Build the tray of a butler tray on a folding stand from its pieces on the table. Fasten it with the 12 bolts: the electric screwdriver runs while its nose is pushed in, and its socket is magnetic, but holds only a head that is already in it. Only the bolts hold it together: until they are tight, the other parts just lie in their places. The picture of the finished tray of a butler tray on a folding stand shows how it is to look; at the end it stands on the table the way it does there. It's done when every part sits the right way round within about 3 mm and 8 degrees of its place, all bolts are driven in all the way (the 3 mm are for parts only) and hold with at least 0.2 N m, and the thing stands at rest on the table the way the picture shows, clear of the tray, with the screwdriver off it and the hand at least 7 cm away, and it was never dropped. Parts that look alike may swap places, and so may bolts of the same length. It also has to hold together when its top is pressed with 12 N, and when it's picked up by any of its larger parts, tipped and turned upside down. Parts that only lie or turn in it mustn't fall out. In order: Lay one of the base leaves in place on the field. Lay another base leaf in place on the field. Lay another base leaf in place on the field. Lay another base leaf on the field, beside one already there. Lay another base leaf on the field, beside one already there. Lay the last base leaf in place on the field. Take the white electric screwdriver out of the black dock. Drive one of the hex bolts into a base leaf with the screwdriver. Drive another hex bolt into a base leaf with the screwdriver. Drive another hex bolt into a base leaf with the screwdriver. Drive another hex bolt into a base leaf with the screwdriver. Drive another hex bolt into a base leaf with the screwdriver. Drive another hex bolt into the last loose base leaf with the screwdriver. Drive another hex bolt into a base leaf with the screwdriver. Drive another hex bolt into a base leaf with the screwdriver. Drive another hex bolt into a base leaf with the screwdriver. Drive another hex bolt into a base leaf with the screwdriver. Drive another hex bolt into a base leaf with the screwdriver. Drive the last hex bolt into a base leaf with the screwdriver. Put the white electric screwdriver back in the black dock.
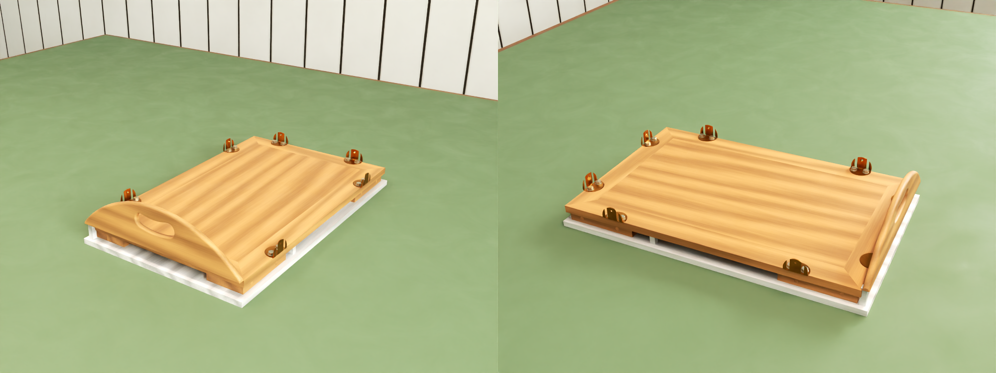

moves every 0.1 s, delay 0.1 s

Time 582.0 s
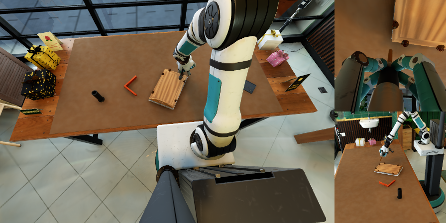C568 R541670400529589536462477589021t500478644i517493641m510512640r490513642l481493643e536538311

R548497505488493491500
R550498505487493492500r512481484
R551498504486493494500
R551497504487494496500
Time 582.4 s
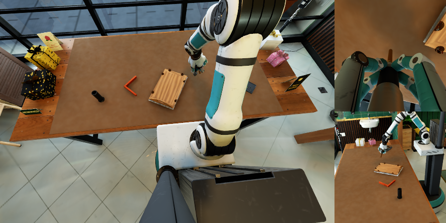C568 R563670401536591521451499587021t500478644i517493641m510512640r489513642l481493643e543540316

R552497504487494498500
R554499504487493499500
R555500504488493501500
R556498502490493502500
